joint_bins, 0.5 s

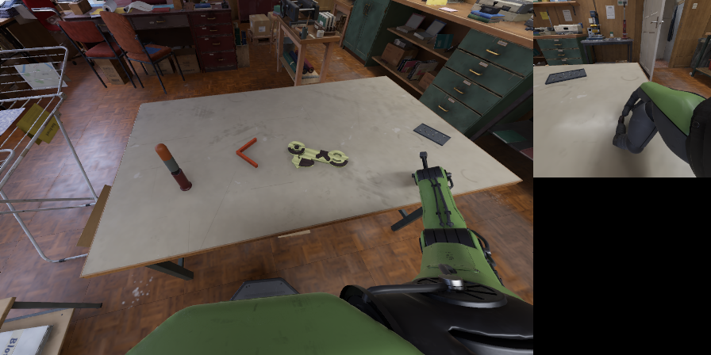R joints 23 46 47 -43 103, 520 -707 770, 56 -17 -81, -18 -98 7, 8, tips 18 30 107, 18 63 107, 6 45 63, -10 43 56. Torso joints 638. Base. Head -5 54. Camera 123 -7 1384, 59 -5 -81, -9 -100 0

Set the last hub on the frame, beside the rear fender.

129 127 126 126 150 0 128 128 128 128 128 128 128 128 128 128 128 128 128 128 128 128 128 128
